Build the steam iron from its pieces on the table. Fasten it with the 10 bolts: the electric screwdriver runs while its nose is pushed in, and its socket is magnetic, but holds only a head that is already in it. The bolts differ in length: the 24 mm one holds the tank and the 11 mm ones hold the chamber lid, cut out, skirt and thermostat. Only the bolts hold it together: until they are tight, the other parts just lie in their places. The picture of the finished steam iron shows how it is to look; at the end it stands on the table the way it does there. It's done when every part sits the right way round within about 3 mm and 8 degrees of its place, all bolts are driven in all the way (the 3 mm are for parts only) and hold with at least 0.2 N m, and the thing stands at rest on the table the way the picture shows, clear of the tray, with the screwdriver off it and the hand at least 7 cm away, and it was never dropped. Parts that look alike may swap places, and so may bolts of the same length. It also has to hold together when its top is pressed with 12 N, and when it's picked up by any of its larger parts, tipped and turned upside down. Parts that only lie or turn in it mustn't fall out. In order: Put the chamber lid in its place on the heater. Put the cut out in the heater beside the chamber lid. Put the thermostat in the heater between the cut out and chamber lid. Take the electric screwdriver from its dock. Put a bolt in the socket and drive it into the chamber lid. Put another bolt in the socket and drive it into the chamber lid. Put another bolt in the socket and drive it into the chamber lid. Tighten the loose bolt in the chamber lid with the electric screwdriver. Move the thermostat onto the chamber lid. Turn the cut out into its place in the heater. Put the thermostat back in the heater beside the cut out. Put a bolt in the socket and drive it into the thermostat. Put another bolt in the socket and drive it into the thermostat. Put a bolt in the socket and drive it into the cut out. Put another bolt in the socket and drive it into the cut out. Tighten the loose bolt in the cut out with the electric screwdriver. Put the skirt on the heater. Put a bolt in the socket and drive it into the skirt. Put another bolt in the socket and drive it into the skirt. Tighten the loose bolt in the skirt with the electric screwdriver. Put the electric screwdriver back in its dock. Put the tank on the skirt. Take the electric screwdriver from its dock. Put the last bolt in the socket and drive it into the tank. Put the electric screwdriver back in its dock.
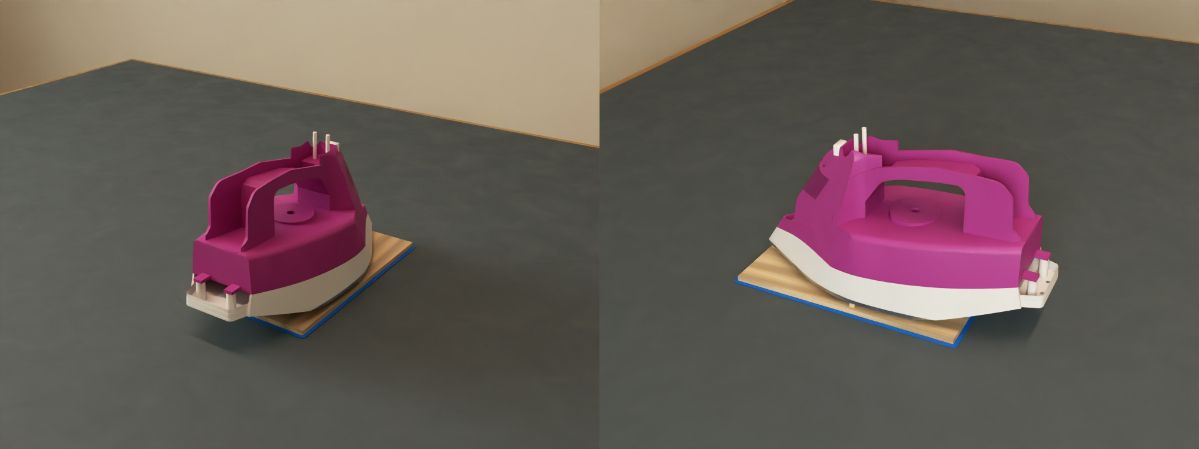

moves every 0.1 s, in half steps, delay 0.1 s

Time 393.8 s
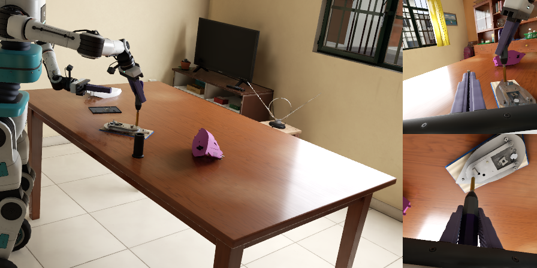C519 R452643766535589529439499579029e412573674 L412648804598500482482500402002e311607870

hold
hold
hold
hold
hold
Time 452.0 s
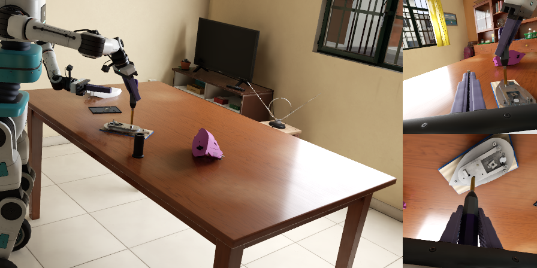C519 R446642769536589528439499579029e412573676 L412648804598500482482500402002e311607870

hold
hold
hold
hold
hold
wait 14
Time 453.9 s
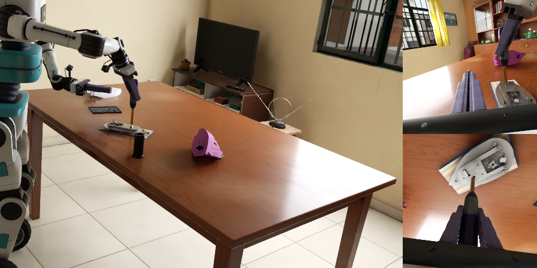C519 R446642769536589528439499579029e412573676 L412648804598500482482500402002e311607870

hold
hold
hold
hold
hold
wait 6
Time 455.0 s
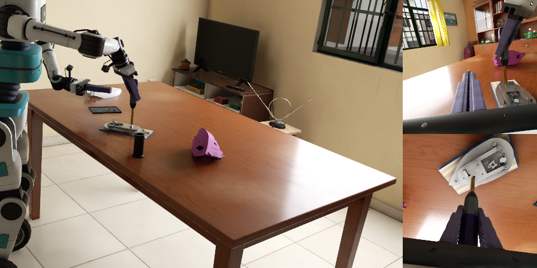C519 R446642769536589528439499579029e412573676 L412648804598500482482500402002e311607870

hold
hold
hold
hold
hold
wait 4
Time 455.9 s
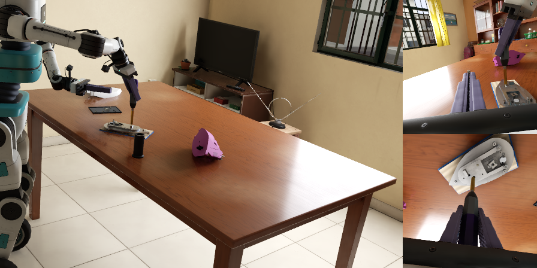C519 R446642769536589528439499579029e412573676 L412648804598500482482500402002e311607870

hold
hold
hold
hold
hold
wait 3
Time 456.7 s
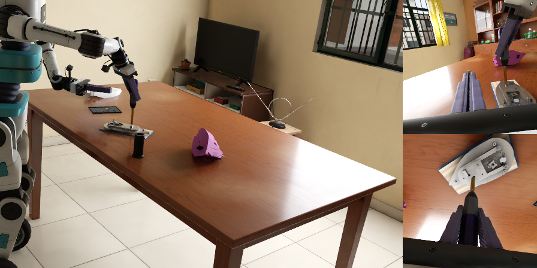C519 R446642769536589528439499579029e412573676 L412648804598500482482500402002e311607870

hold
hold
hold
hold
hold
hold
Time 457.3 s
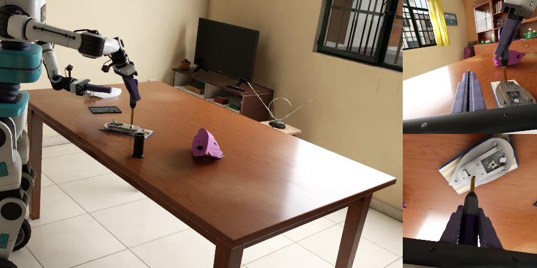C519 R446642769536589528439499579029e412573676 L412648804598500482482500402002e311607870

hold
hold
hold
hold
hold
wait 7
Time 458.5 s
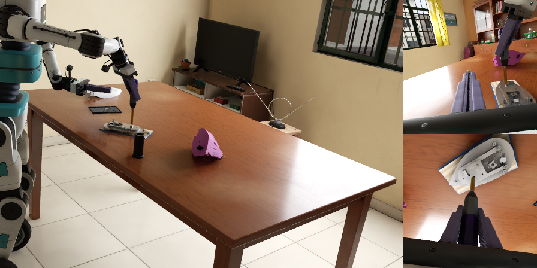C519 R446642769536589528439499579029e412573676 L412648804598500482482500402002e311607870

hold
hold
hold
hold
hold
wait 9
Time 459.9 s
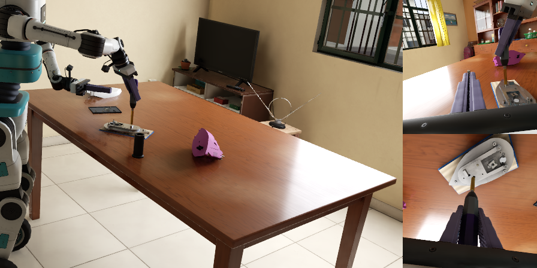C519 R446642769536589528439499579029e412573676 L412648804598500482482500402002e311607870

hold
hold
hold
hold
hold
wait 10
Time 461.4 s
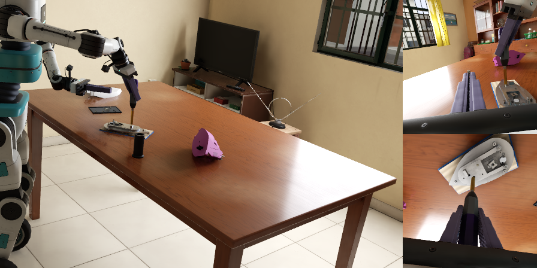C519 R446642769536589528439499579029e412573676 L412648804598500482482500402002e311607870

hold
hold
hold
hold
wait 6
R498498502
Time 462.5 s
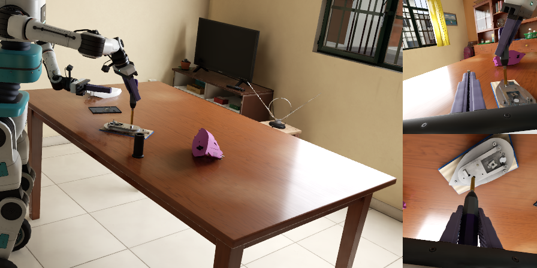C519 R446642769536589528439499579029e412573676 L412648804598500482482500402002e311607870

hold
R498494502
R498488500
R500484498
R506484495
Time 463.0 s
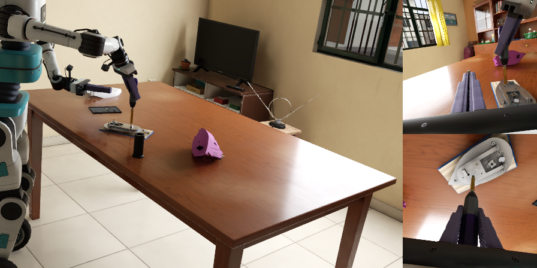C519 R445641769536589529439499579029e412572676 L412648804598500482482500402002e311607870

R515490489
R526496482
R526500480
R522500482
R513500489
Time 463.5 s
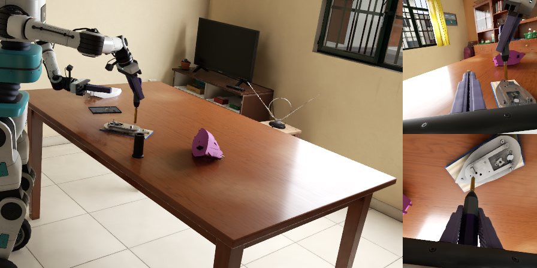C519 R450640765536589529439499579029e412571674 L412648804598500482482500402002e311607870

hold
hold
hold
hold
hold
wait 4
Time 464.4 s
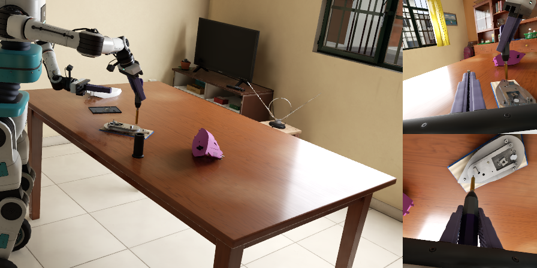C519 R452640764536589528439499579029e412571673 L412648804598500482482500402002e311607870

hold
hold
hold
hold
hold
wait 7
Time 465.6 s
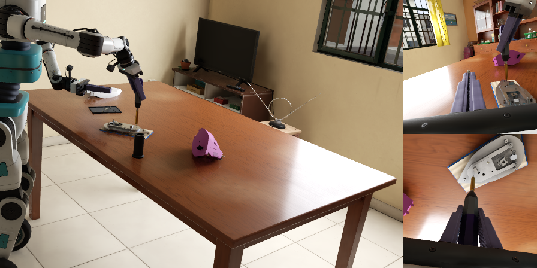C519 R452640764536589528439499579029e412571673 L412648804598500482482500402002e311607870

hold
hold
hold
hold
hold
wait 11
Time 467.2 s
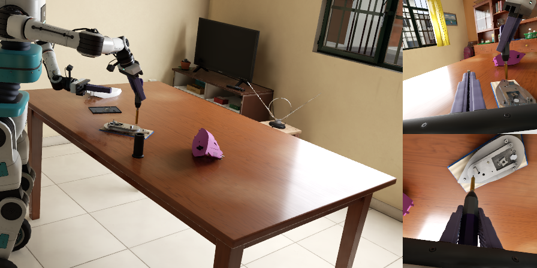C519 R452640764536589528439499579029e412571673 L412648804598500482482500402002e311607870

hold
hold
hold
hold
hold
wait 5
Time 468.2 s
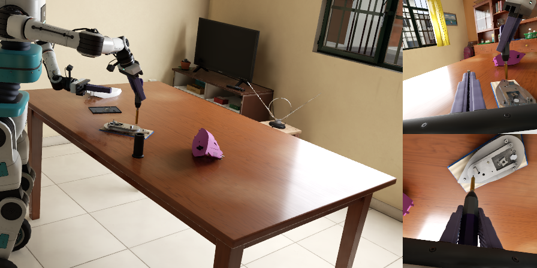C519 R452640764536589528439499579029e412571673 L412648804598500482482500402002e311607870

hold
hold
hold
hold
hold
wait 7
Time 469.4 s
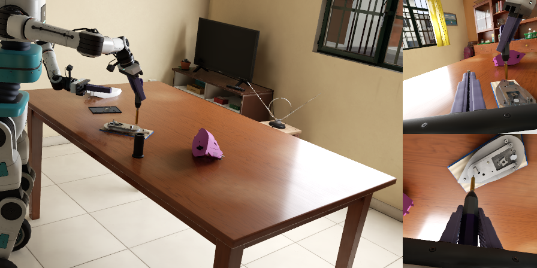C519 R452640764536589528439499579029e412571673 L412648804598500482482500402002e311607870

hold
hold
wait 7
R500500500
R500502500
R500504500
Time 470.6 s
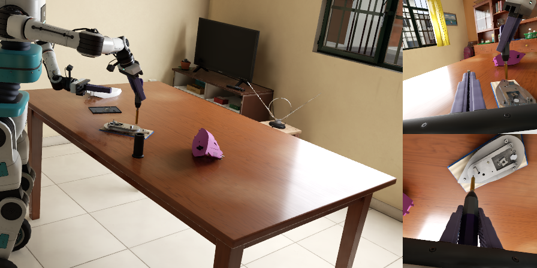C519 R452640764536589528439499579029e412571673 L412648804598500482482500402002e311607870

R502506500
R502506500
hold
R500500500
R498500502
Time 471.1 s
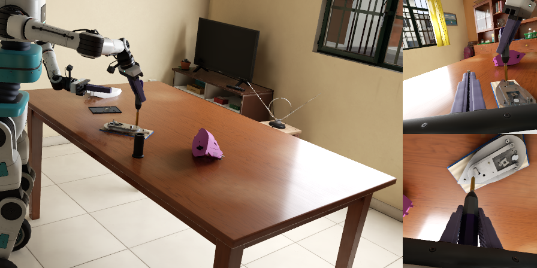C519 R452642764536589528439499579029e412572673 L412648804598500482482500402002e311607870

hold
R500500500
hold
R500500500
R500500500
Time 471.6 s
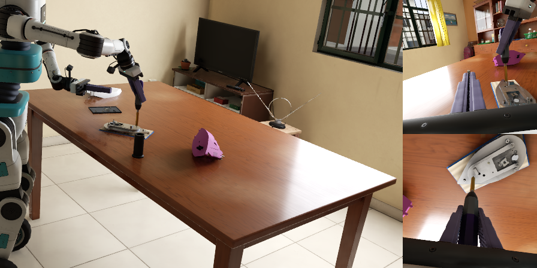C519 R452642764536589528439499579029e412572673 L412648804598500482482500402002e311607870

R500502500
hold
hold
hold
hold
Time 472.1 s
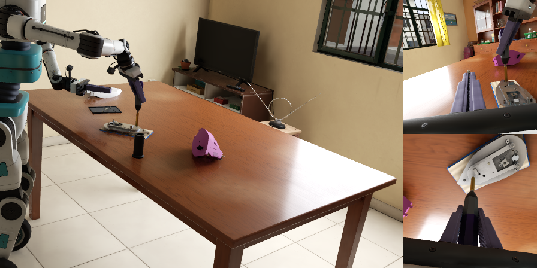C519 R452643764536589528439499579029e411573673 L412648804598500482482500402002e311607870

hold
hold
hold
hold
hold
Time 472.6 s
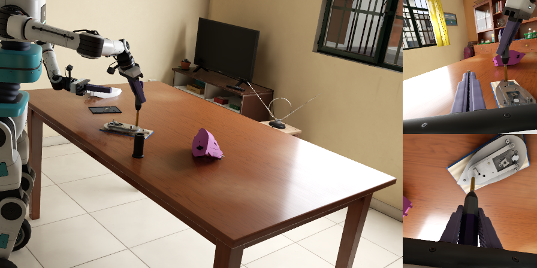C519 R452643764536589528439499579029e411573673 L412648804598500482482500402002e311607870

hold
hold
hold
hold
hold
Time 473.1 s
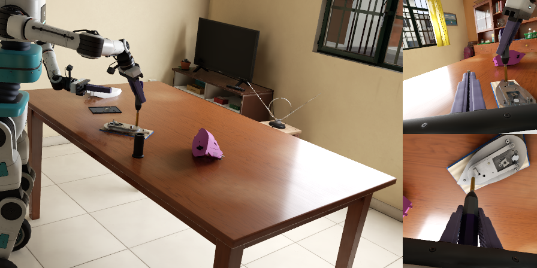C519 R452643764536589528439499579029e411573673 L412648804598500482482500402002e311607870

hold
hold
hold
R500500500
hold
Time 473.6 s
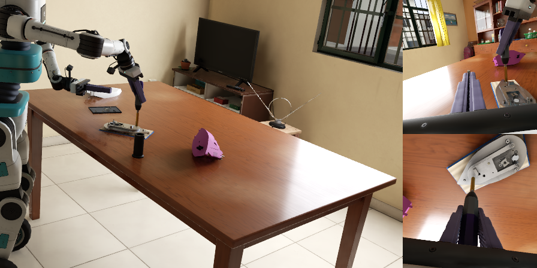C519 R452643764536589528439499579029e411573673 L412648804598500482482500402002e311607870

R498502500
hold
R498502500
R498502500
hold
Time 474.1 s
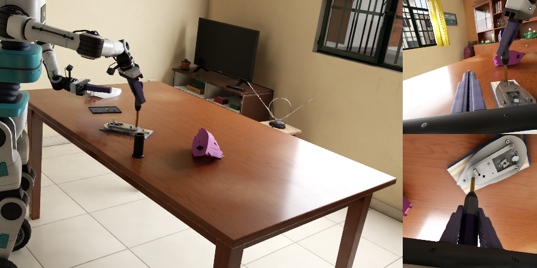C519 R452643764536589528439499579029e411573673 L412647804598500482482500402002e311607870

hold
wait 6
R498504498
R498508498
R498512496
R498514496
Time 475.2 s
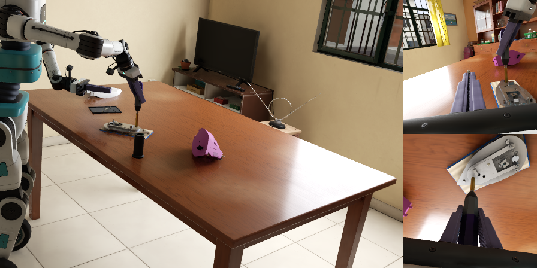C519 R452644764536589529439499579029e411573673 L412647804598500482482500402002e311607870

hold
R498512498
hold
hold
hold
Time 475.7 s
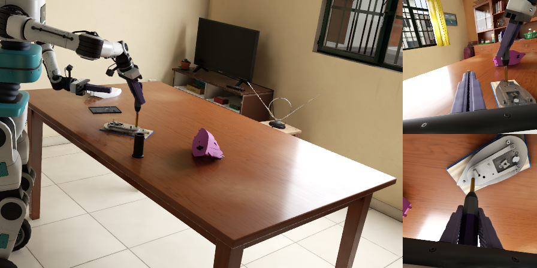C519 R451644764537588529439499579029e411574673 L412647804598500482482500402002e311607870

R498512496
hold
hold
hold
hold
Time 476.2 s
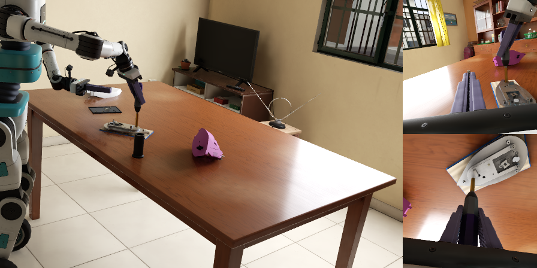C519 R451645764537588529439499579029e411574672 L412647804598500482482500402002e311607870

hold
hold
hold
hold
R498512496
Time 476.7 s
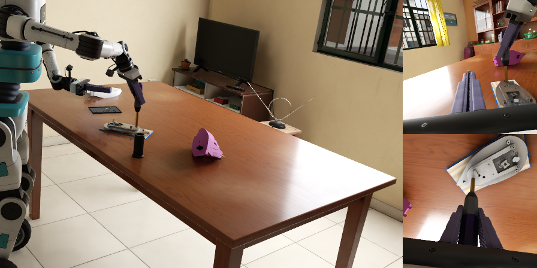C519 R451645764537588529439499579029e411574672 L412647804598500482482500402002e311607870

hold
R500510498
R500506498
R500500500
R502496502
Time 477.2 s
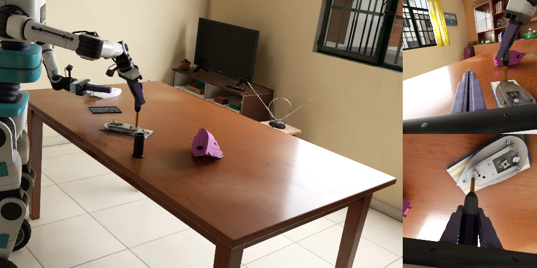C519 R452645764536588529439499579029e411574673 L412647804598500482482500402002e311607870

R502498502
hold
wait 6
R500502500
R500506500
R500510500
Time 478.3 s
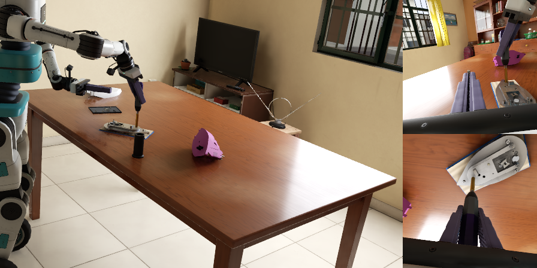C519 R452644764536589528439499579029e411573673 L412647804598500482482500402002e311607870

R502514500
R502514500
hold
R500510500
hold
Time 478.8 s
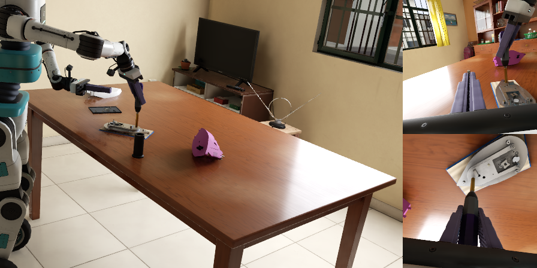C519 R452645765536589528439499579029e411574674 L412647804598500482482500402002e311607870

hold
hold
hold
R500510498
hold
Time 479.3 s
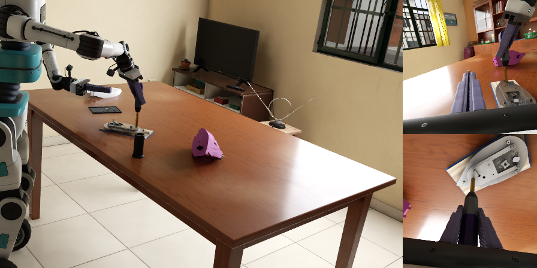C519 R452645765536589528439500579029e411574674 L412647804598500482482500402002e311607870

hold
hold
hold
R500510500
hold
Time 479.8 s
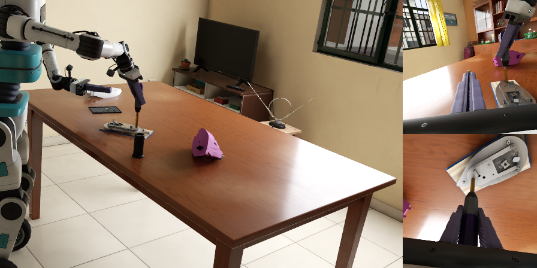C519 R452645764536589528439499579029e411574673 L412647804598500482482500402002e311607870

hold
hold
hold
hold
R502510500
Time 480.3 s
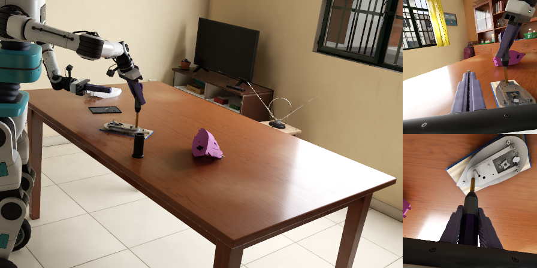C519 R452645764536589528439500579029e411574674 L412647804598500482482500402002e311607870

hold
hold
hold
hold
hold
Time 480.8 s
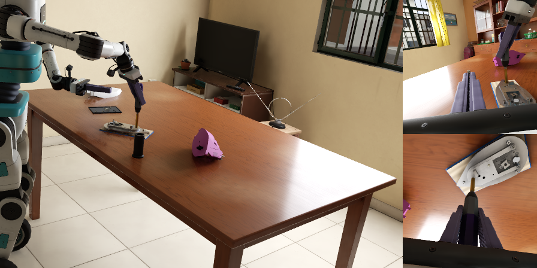C519 R452645764536589528439499579029e411574674 L412647804598500482482500402002e311607870

hold
hold
hold
hold
hold
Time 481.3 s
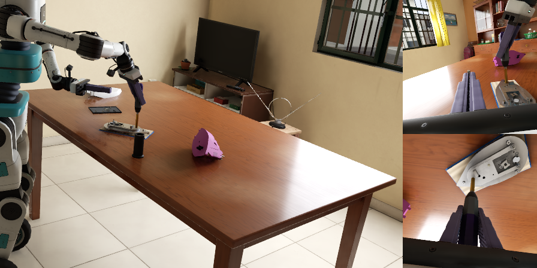C519 R452645765536589528439499579029e411574674 L412647804598500482482500402002e311607870

hold
hold
hold
hold
hold
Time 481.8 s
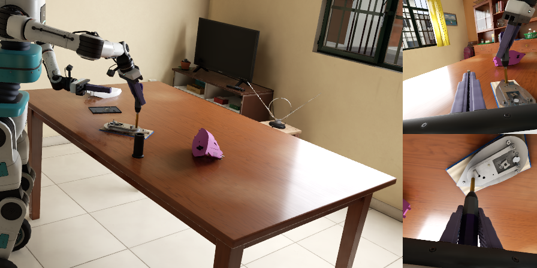C519 R452645765536589528439499579029e411574674 L412647804598500482482500402002e311607870

hold
hold
hold
hold
hold
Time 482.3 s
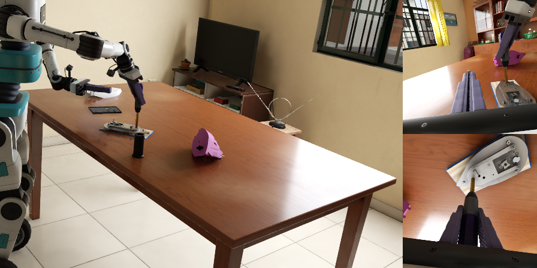C519 R452645765536589528439499579029e411574674 L412647804598500482482500402002e311607870

hold
hold
hold
hold
hold
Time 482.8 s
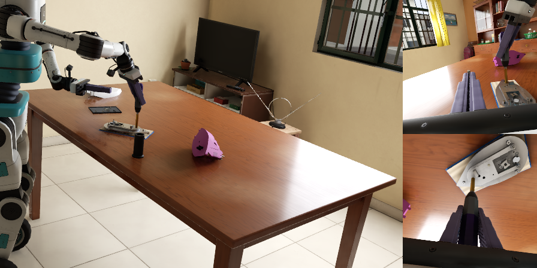C519 R452645765536589528439499579029e411574674 L412647804598500482482500402002e311607870

hold
hold
hold
hold
hold
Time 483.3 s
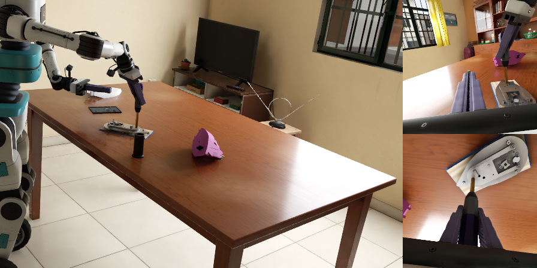C519 R452645765536589528439499579029e411574674 L412647804598500482482500402002e311607870

hold
hold
hold
hold
hold
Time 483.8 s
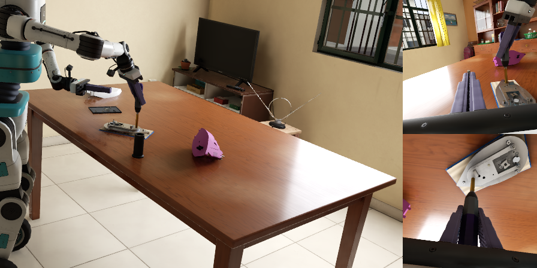C519 R452645765536589528439499579029e411574674 L412647804598500482482500402002e311607870

hold
hold
hold
hold
hold
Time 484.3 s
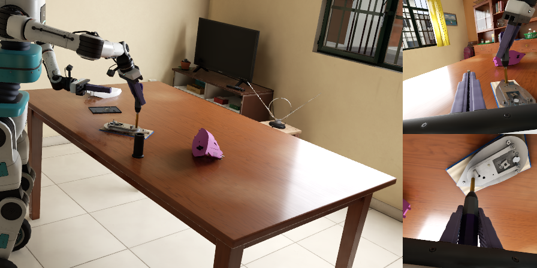C519 R452645765536589528439499579029e411574674 L412647804598500482482500402002e311607870

hold
hold
hold
hold
hold
